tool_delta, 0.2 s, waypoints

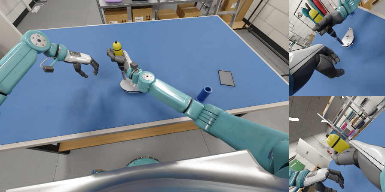R -174 342 427, -99 -10 10, 10 -1 99, 0, tips 36 65 103, 20 36 70, 6 36 69. L -270 433 400, 1 100 0, -88 1 -48, 30, tips 15 -25 125, 21 -69 125, 4 -70 125. Base. Head -8 58. Camera 1296, 0 85 53, 100 0 0

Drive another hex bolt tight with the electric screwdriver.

R496500499500500501500t498506496i503510484m500510488 L500500500500500500501t500500500 B500500500
